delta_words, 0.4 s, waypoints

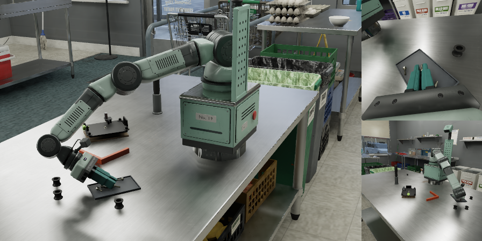R -231 692 1309, 84 53 -9, -11 0 -99, 8. Camera 713, -1 35 94, 100 2 0

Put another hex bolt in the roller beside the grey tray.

R right 2 up 24 near 7 tipaway 1 tipleft 5 close 3
